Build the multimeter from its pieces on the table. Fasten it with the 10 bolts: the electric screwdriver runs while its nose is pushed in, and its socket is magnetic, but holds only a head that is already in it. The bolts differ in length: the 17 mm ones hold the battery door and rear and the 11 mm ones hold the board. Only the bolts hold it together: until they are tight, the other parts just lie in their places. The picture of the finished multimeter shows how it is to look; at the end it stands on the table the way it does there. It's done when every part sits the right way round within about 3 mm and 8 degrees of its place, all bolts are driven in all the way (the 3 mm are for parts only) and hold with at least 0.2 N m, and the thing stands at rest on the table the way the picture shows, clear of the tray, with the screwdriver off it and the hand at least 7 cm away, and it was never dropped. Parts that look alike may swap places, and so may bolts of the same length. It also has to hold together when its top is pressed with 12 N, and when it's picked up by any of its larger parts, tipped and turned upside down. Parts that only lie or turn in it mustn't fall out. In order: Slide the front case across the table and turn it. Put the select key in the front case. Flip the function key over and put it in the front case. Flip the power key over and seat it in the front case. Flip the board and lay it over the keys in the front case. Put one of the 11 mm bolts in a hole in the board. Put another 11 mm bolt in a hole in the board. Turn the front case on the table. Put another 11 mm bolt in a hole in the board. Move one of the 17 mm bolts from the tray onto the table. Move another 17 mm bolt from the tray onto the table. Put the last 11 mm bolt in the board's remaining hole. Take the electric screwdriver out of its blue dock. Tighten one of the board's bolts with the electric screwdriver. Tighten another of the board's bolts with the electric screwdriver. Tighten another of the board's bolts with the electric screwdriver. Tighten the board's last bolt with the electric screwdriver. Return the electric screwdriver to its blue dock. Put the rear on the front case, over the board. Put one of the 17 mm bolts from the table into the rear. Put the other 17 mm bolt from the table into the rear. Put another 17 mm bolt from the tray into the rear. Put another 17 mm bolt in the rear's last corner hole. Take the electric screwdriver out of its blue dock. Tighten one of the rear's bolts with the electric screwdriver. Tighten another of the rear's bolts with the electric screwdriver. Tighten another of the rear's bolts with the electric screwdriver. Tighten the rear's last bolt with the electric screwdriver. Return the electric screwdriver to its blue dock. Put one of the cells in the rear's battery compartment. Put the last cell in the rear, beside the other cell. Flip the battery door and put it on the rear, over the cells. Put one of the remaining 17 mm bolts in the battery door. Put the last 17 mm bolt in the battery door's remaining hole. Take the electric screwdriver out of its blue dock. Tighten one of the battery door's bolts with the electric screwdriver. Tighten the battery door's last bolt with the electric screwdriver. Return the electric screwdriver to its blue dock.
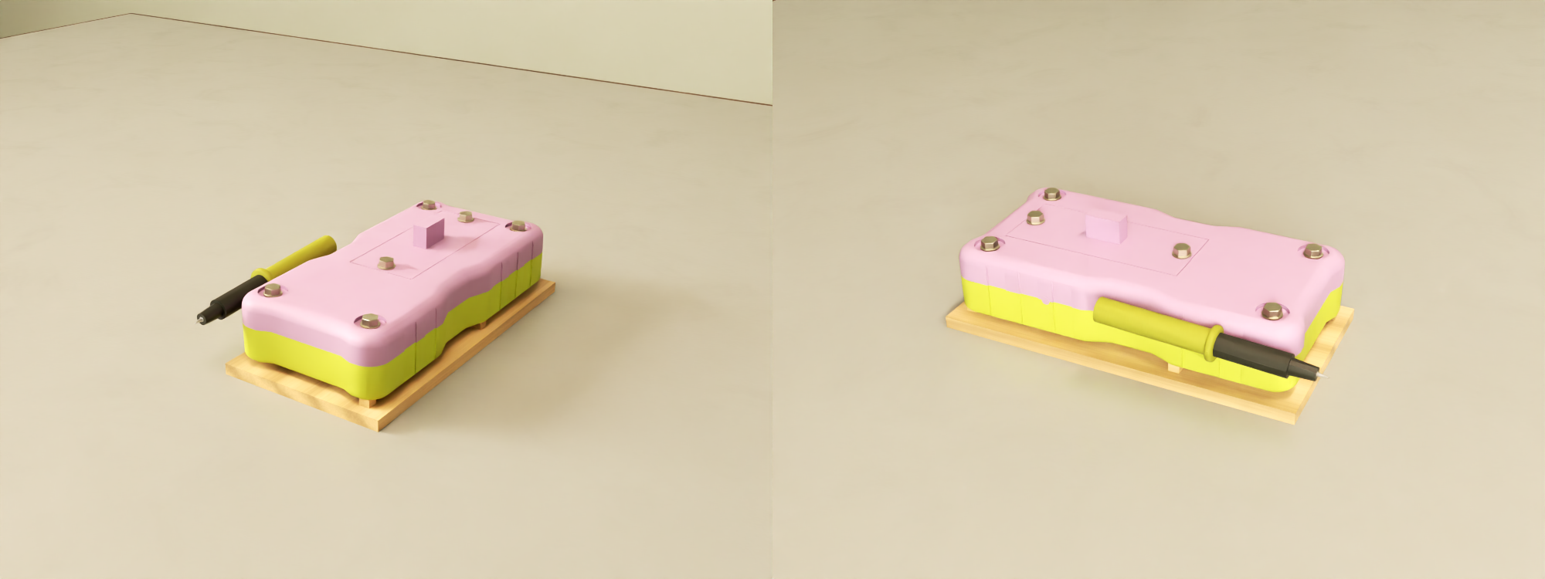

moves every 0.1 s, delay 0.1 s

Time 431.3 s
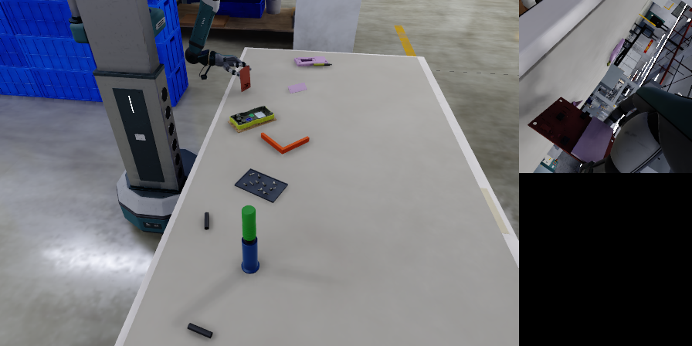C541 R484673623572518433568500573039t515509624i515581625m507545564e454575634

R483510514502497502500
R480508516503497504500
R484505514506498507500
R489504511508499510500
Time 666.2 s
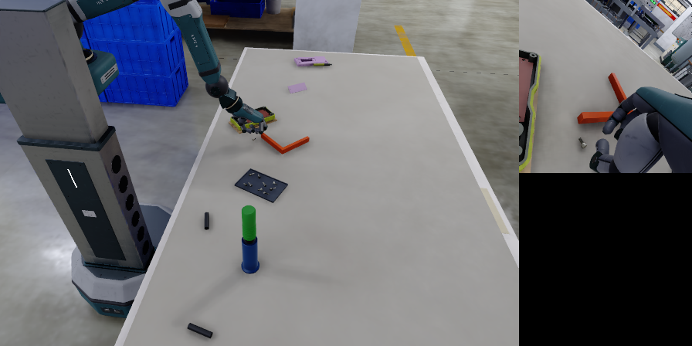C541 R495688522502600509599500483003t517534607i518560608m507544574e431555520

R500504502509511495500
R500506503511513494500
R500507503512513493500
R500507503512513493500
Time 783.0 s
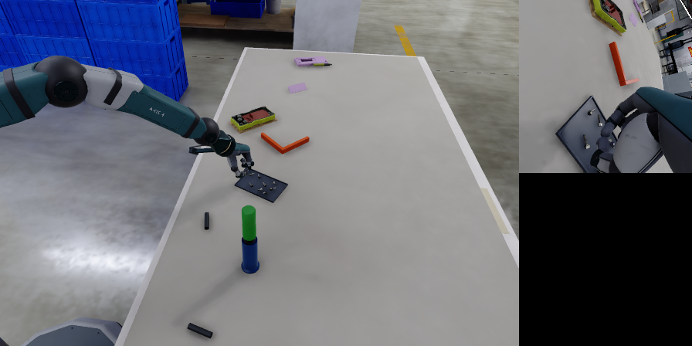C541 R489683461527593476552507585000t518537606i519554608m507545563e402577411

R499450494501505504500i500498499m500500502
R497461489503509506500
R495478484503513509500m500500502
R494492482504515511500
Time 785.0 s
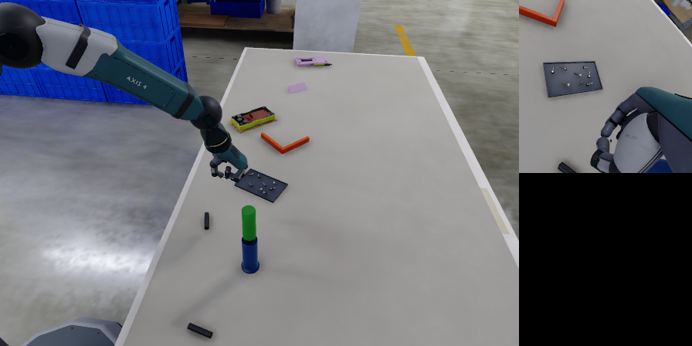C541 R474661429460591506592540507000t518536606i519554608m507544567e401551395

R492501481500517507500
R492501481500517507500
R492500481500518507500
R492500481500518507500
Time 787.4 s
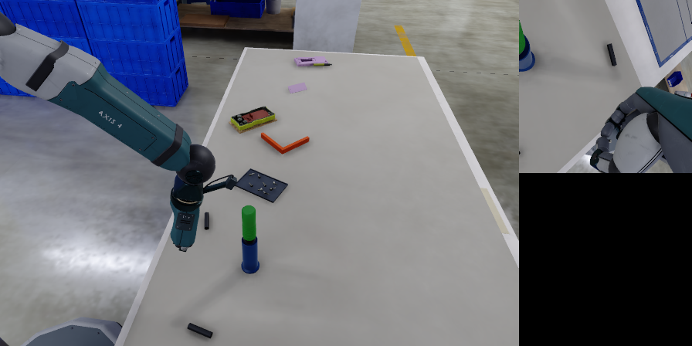C541 R454662386473577558486557419000t518536606i519554608m507544567e403545373

R491500484494517506500
R491499484494517506500
R491499484494517507500
R491500484493517507500
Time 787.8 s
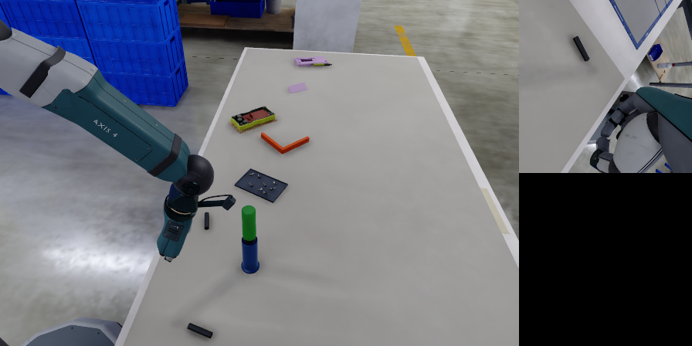C541 R450661378481580558458547422000t518536606i519554608m507544567e403545370

R491500484493516507500
R491501485493516507500
R491504484493516507500
R492517486494514506500
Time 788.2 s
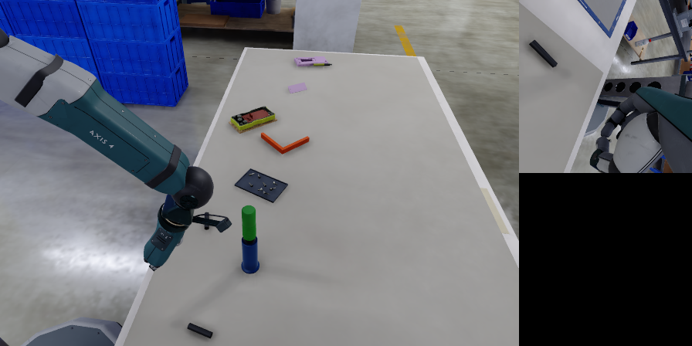C541 R447662372486583554439536430000t518536606i519554608m507544567e404546366

R494534490495510505500
R496547495497506503500
R499552498t500502499
R500548499
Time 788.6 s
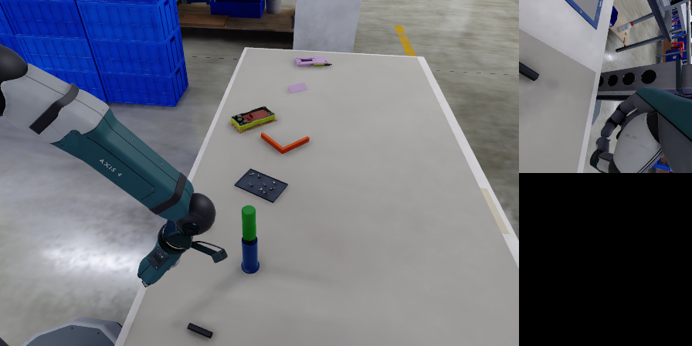C541 R444674366488586550424524440000t518536606i519554608m507544567e408556363

R500541500
R500527501
hold
hold
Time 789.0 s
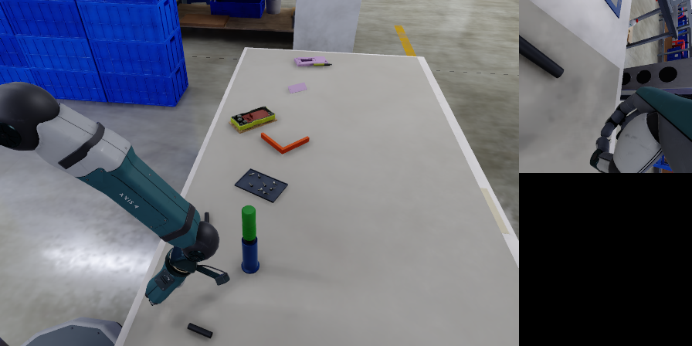C541 R444690365488586550424524440000t518536606i519554608m507544567e413569363

R500499500
hold
R500501500
R500504501
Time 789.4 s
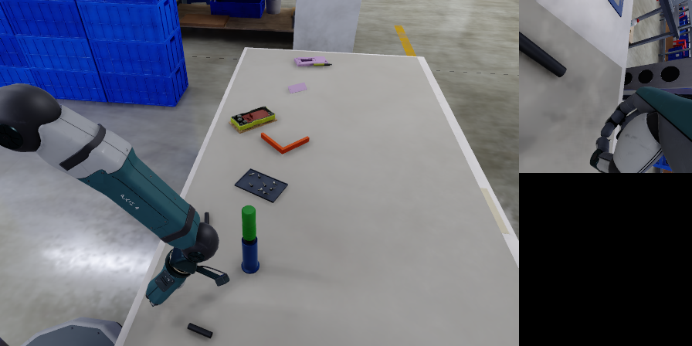C541 R444691366489586549424524440000t518536606i519554608m507544567e413569363

R500508501
R500510501
R500510501
R500506501
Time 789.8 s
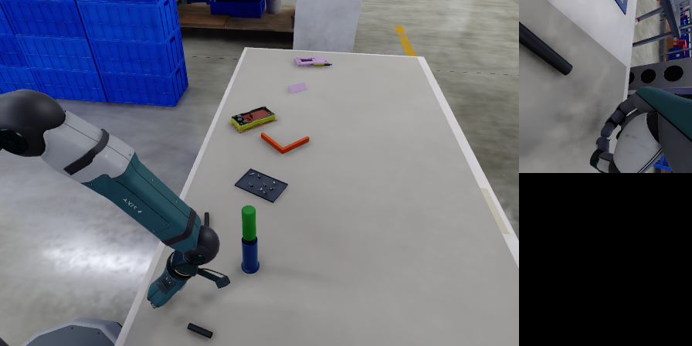C541 R444694366489586549424524440000t518536606i519554608m507544567e413571363

hold
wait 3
R500501500
R500502500m500500501
R500503500
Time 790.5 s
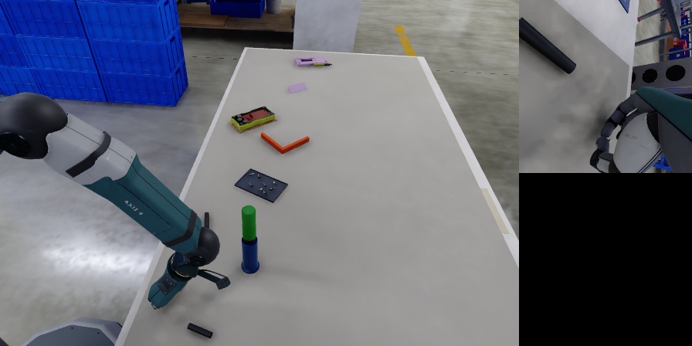C541 R444696366489586549424524440000t518536606i519554608m507544567e414573363

R500504500
Rm500500501
Rt499501500
hold
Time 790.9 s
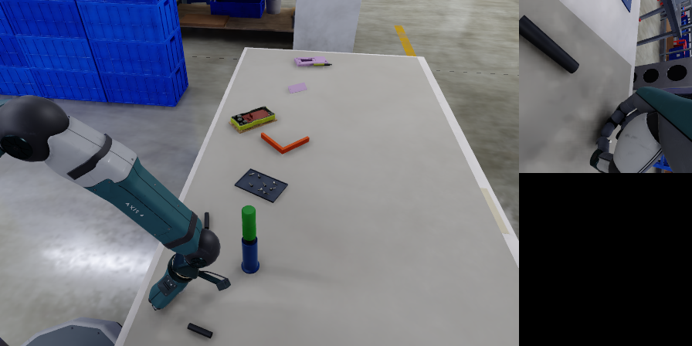C541 R444697366489586549424524440000t518536606i519554607m507544567e414574363

hold
Rt500502499
hold
Rt500501500i500499500
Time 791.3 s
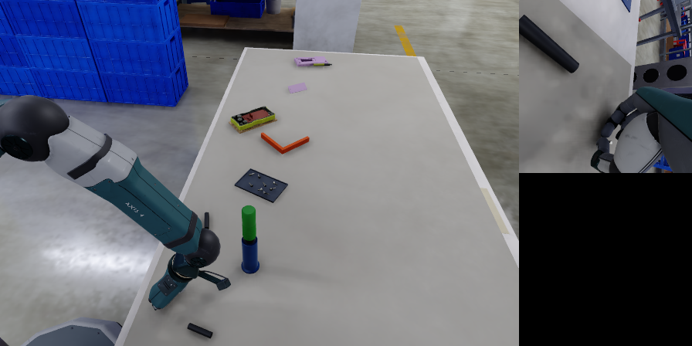C541 R444697366489586549424524440000t517536607i519553607m507544568e414574363

Rt500499500i500500501
Rt500498500i500502500
Rt500497500i500503500
Rt500499500
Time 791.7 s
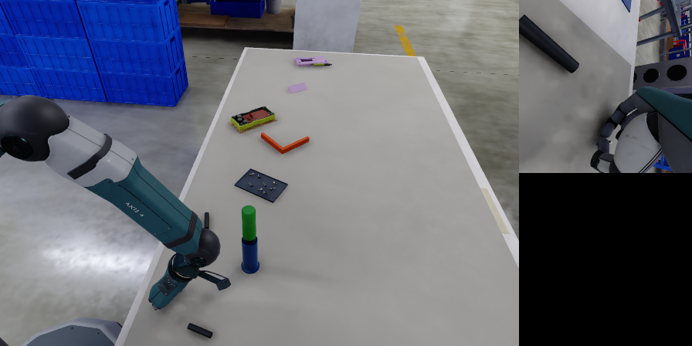C541 R444697366489586549424524440000t517535607i519554607m507544568e414574363

hold
Rt500498500i499508501m500500502
Ri498510501m500500504
Ri498510502m499500504
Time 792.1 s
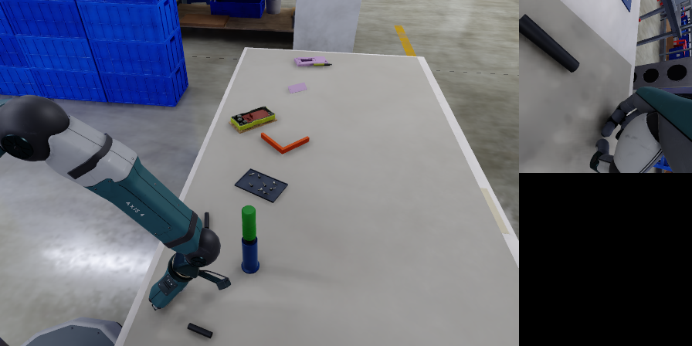C541 R444697366489586549424524440000t517534607i519555606m507544568e414574363

Ri498508502
Rt500498500i498507502m500500502
Ri499507502m500500502
R498494498
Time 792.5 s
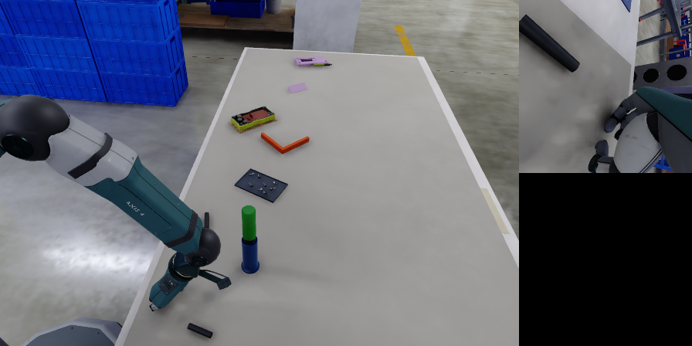C541 R444697367489586549424524440007t517531607i518563607m506543573e414574364

R498481498501499499500i499505502
R500477497504495497500i500500501
R500486497507490494500i500496500
R500497496508487492500i501495499
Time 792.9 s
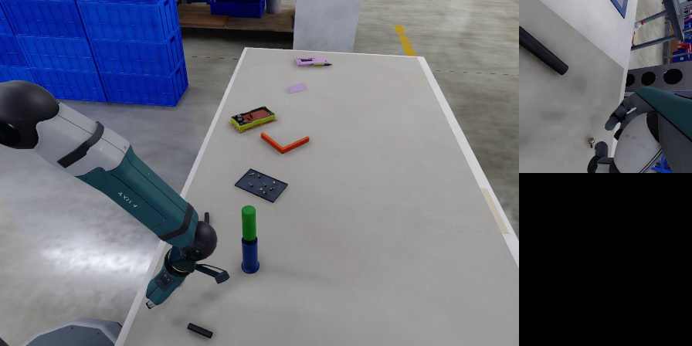C541 R444690366489585552428529437010t517530607i517568609m506543574e412568363

R501500495508486491500
R501500495508485491500
R501500496507485491500
R501501497506485491500
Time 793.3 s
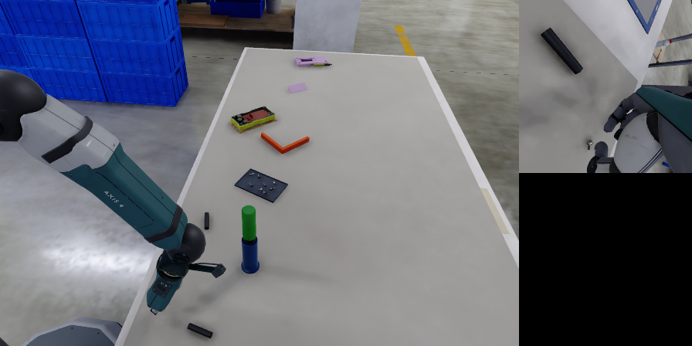C541 R444690364488580559447545428008t517530607i518564608m506543574e411563361

R501501497506485491500
R501500496505484491500
R501500496505484491500
R501500496504484491500
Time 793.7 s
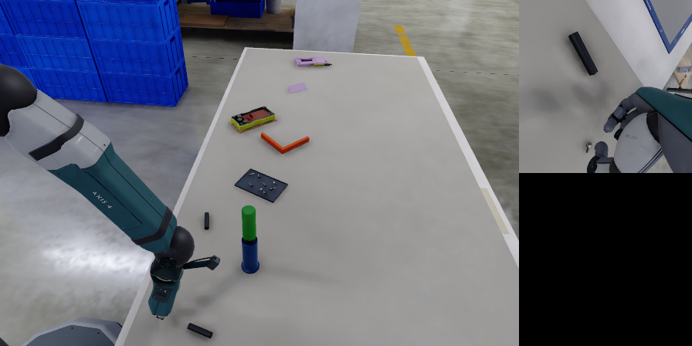C541 R444690363485577562467555424008t517530607i518563608m506543574e409559359

R501501497503484491500
R501501497503484491500
R501500497502484491500
R501500497502484491500
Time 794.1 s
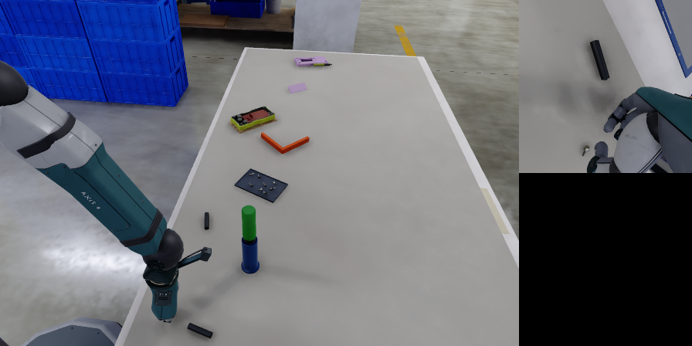C541 R445690362480576562493562422008t517530607i518563608m506543574e408556357

R501500497501483491500
R501500498501483492500
R502500498500483492500
R501500498500483492500
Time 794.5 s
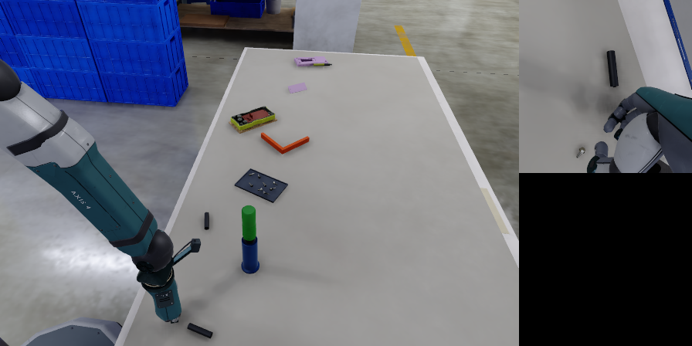C541 R445690360474578558522563426008t517530607i518563608m506543574e407554357

R501500497499483492500
R501500498499483492500
R501500498498483492500
R500500498498484492500
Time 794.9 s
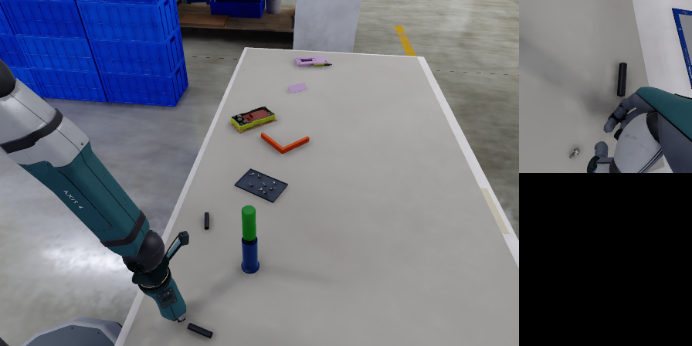C541 R445691359470582549547558434008t517530607i518563608m506543574e406552356

R500499498497484492500
R500499498497483493500
R501500498496483493500
R501501498496483493500
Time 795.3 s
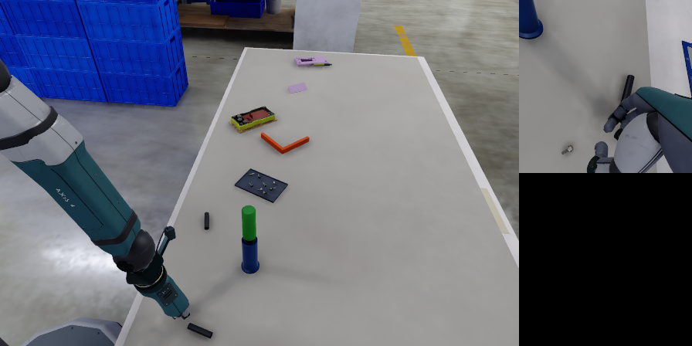C541 R445691358468586540566550444008t517530607i518563608m506543574e405550356

R500500498495483493500
R500500499495483493500
R500500499495484493500
R500500499494484493500
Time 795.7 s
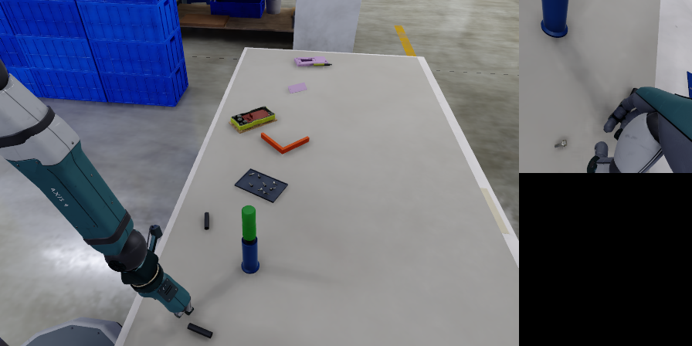C541 R446691356469592526582539459008t517530607i518563608m506543574e405550356

R500500499494484493500
R500500499493484493500
R500500499493484493500
R499500499493484493500
